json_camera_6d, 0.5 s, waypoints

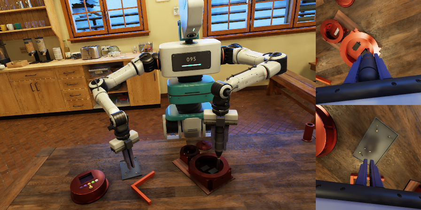R -130 295 1019, 16 91 39, 76 -36 54, 7. L 264 179 907, 8 92 39, 97 1 -23, 36. Base. Camera 718, -10 -91 -40
{"right": {"position": [-0.130, 0.295, 1.019], "rotation": [-0.631, -0.205, 0.748, 0.759, -0.365, 0.540], "gripper": 0.007}, "left": {"position": [0.264, 0.179, 0.907], "rotation": [0.221, -0.396, 0.891, 0.972, 0.015, -0.235], "gripper": 0.036}, "base": [0.000, 0.000, 0.000]}

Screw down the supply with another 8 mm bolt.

{"right": {"position": [-0.153, 0.307, 1.021], "rotation": [-0.477, -0.303, 0.825, 0.873, -0.272, 0.405], "gripper": 0.009}, "left": {"position": [0.263, 0.178, 0.907], "rotation": [0.221, -0.395, 0.892, 0.972, 0.014, -0.235], "gripper": 0.000}, "base": [0.000, 0.000, 0.000]}
